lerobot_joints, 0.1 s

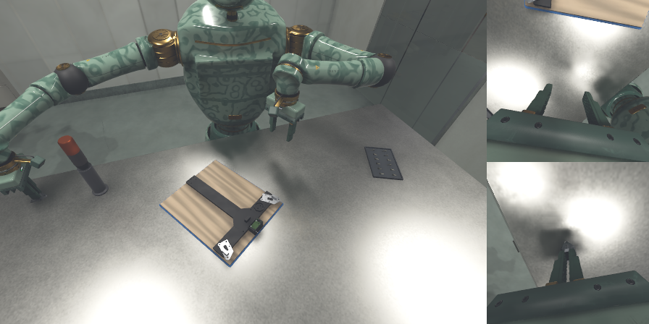R joints 95 68 -81 47 120 -102 -93, 530 -649 20, 1 0 -100, 97 24 1, 7. L joints 110 38 -82 124 137 -119 76, 440 130 122, 0 0 -100, -77 -64 0, 59. Torso joints 163. Base. Camera 1038 -59 643, -68 7 -73, 11 99 0
{"right_j1.pos": 95.5, "right_j2.pos": 67.8, "right_j3.pos": -80.8, "right_j4.pos": 47.2, "right_j5.pos": 120.3, "right_j6.pos": -102.5, "right_j7.pos": -92.7, "right_grip.pos": 6, "left_j1.pos": 110.1, "left_j2.pos": 38.5, "left_j3.pos": -82.3, "left_j4.pos": 123.9, "left_j5.pos": 137.0, "left_j6.pos": -119.1, "left_j7.pos": 76.3, "left_grip.pos": 54, "t1.pos": 162.9, "forward.pos": 0.0, "left.pos": 0.0, "turn_left.pos": 0.0}

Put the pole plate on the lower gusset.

{"right_j1.pos": 96.1, "right_j2.pos": 68.2, "right_j3.pos": -80.6, "right_j4.pos": 47.6, "right_j5.pos": 120.4, "right_j6.pos": -103.4, "right_j7.pos": -92.2, "right_grip.pos": 0, "left_j1.pos": 110.1, "left_j2.pos": 38.5, "left_j3.pos": -82.2, "left_j4.pos": 123.9, "left_j5.pos": 137.0, "left_j6.pos": -119.1, "left_j7.pos": 76.4, "left_grip.pos": 54, "t1.pos": 162.9, "forward.pos": 0.0, "left.pos": 0.2, "turn_left.pos": 0.0}
